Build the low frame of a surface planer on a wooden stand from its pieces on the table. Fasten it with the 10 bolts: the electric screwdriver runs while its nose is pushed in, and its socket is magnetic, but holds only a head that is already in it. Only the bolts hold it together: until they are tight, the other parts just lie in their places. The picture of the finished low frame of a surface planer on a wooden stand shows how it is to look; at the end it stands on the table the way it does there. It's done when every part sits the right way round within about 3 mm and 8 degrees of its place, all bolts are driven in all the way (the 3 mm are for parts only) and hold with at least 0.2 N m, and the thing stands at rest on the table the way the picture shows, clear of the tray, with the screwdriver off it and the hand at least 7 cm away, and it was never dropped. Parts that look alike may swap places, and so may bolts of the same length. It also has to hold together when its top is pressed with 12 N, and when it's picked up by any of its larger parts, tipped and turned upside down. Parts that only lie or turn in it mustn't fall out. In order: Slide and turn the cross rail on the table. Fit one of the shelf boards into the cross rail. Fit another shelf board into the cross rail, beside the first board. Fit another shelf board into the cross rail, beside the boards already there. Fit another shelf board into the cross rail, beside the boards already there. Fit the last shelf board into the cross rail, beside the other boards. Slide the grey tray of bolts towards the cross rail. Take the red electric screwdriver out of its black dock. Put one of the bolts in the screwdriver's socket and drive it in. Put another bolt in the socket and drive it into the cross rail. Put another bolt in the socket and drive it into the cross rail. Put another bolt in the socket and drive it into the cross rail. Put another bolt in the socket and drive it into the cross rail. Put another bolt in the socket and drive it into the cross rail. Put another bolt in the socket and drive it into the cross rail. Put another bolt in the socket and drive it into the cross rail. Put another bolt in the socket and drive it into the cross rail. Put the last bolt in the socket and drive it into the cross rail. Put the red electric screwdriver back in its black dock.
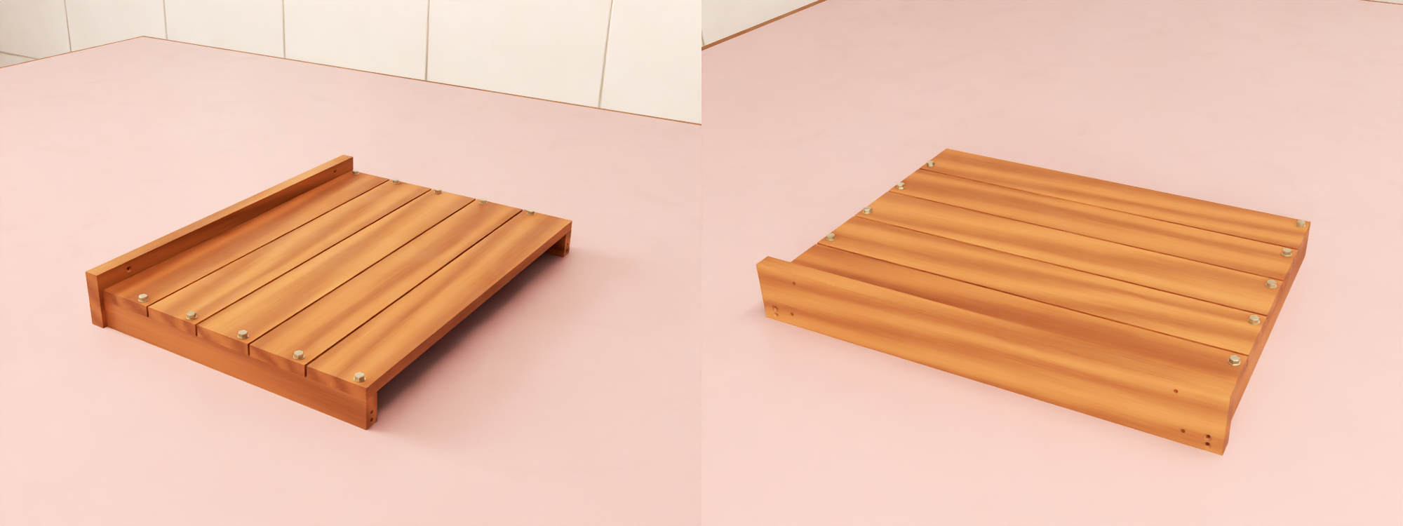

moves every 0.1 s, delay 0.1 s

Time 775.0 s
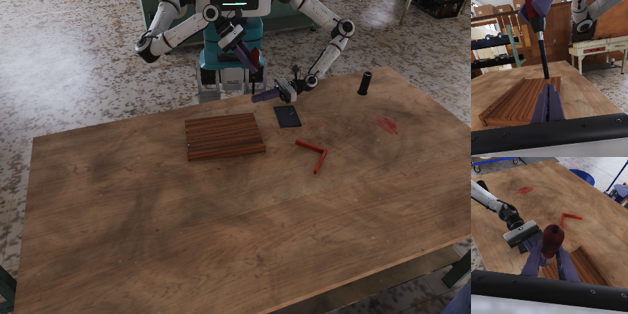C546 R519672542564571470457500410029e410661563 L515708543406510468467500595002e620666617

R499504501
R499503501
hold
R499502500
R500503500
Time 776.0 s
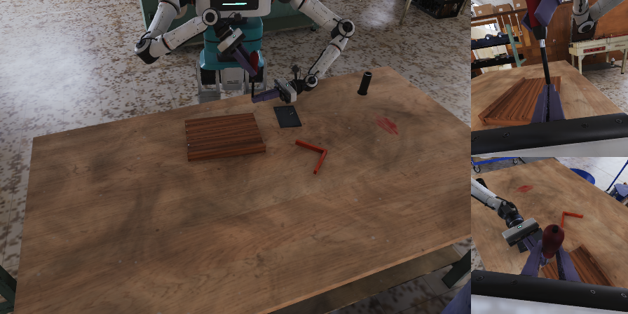C546 R518675542564570470457500410029e409663565 L515708543406510468467500595002e620666617

R499504500
R499505500
R499505500
R499505500
R499505500
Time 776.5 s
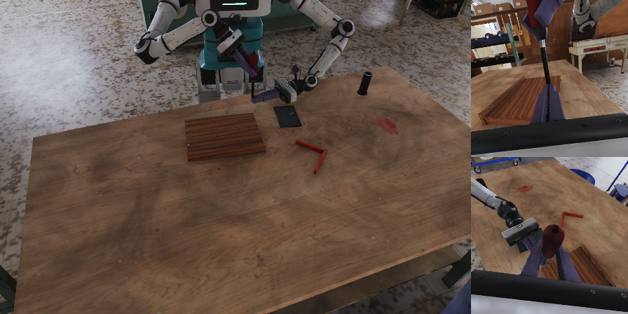C546 R518676542565570470457500410029e408664565 L515709543406511467467500595002e620666617

hold
R499504500
hold
hold
hold
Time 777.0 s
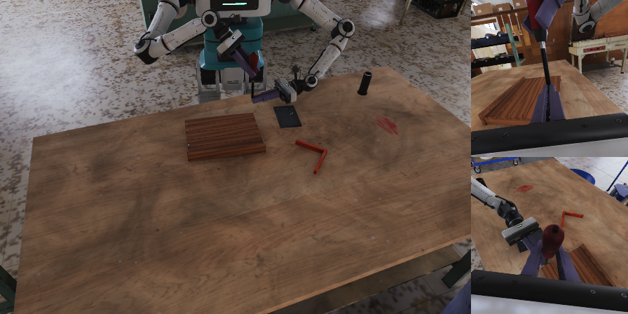C546 R518677542565570470457500410029e408664566 L515709543406511468467500595003e620666617

hold
R500502500
R501501500
R500500500500500500500 L500501500500500500500
hold
